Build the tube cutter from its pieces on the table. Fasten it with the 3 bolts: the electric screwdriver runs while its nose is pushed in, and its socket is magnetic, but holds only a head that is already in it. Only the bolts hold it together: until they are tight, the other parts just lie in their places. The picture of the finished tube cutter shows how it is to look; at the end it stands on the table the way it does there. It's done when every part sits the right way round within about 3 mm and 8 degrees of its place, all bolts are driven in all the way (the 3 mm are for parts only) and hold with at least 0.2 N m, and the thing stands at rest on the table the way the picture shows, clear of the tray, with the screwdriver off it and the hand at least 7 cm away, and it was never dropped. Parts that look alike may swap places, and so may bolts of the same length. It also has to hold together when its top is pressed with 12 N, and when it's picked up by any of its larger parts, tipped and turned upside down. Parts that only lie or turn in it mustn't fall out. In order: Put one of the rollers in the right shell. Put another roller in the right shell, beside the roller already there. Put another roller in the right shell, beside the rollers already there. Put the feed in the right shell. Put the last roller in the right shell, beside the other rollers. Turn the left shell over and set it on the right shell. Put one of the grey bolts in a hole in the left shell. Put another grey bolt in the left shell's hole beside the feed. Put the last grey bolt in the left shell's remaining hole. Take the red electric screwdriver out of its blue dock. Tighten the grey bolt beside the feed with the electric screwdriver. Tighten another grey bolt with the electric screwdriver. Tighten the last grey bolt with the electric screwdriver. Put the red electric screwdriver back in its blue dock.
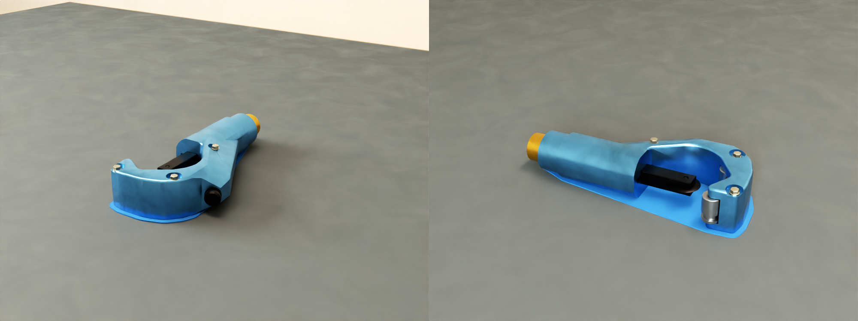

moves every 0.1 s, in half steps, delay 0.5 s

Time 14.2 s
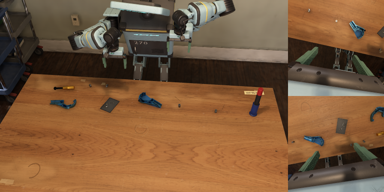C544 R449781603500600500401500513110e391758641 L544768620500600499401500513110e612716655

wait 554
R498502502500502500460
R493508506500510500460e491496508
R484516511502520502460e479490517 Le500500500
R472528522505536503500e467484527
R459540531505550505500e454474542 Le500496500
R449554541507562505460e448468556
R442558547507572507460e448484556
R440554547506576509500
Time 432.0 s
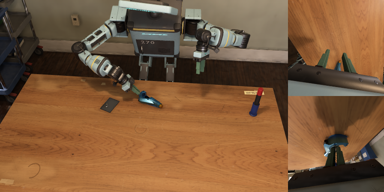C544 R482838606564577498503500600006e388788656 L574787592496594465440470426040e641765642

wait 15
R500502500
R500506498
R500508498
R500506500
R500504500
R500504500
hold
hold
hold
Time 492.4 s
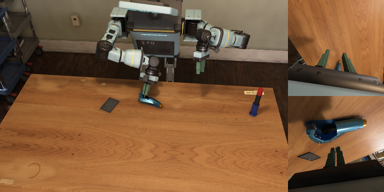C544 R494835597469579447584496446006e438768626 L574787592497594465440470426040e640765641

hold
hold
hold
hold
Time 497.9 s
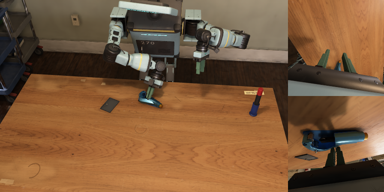C544 R497841597466577446585501448006e443772625 L574787592496594465440470426040e640765641

R500500500500500500504
hold
hold
hold
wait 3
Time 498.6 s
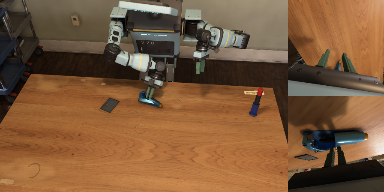C544 R497841597466577446585501448010e443772625 L574787592496594465440470426040e640765641

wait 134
R500496500
R500488500
R494480499503496504500e496478501
R477474499509484514500
R459470498515472525500
R444474497521460534500
R436476497526452540500
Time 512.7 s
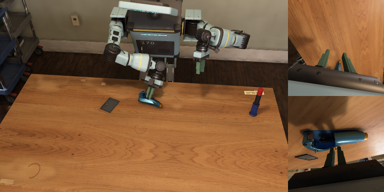C544 R497840597466577446585500448010e443771625 L574787592496594465440470426040e640765641

R434480497529450543500
R438482496529450543500
R440486498531450543500e473454516
R440490498531450543500 Le500498500
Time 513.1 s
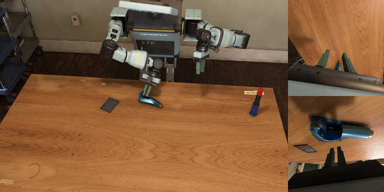C544 R489834596464577447592521467010e437762626 L574787592496594465440470426040e640765641

R440494498533450542500
R442498497533450542500
R442504497535450540500
R442506496537450539500
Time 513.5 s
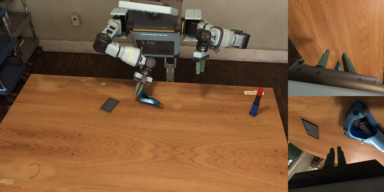C544 R476831596460576449587549505010e431755628 L574787592496594465440470426040e640765641

R442510497537450541500e474494511
R442514497537450539500e463516510
R442518497539452539500e455532509
R442522496539452539500e453538510
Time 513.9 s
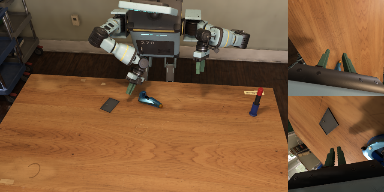C544 R464830595455575452557566549010e426747632 L574787592497594465440470426040e640765641

R444526495540452537500e453540512
R442526496540452537500e456540515
R440532498540452537500e460536514
R440532498540456535500e460538516
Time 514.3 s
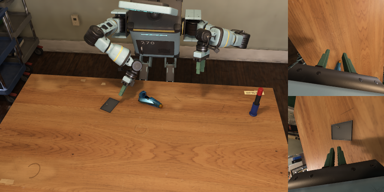C544 R449833595449574456507555583010e416748635 L574787592496594465440470426040e641765641

R450532496532464528500e466538515
R462540502527472521500 Le500502500
R481522498e493516504
R496518501
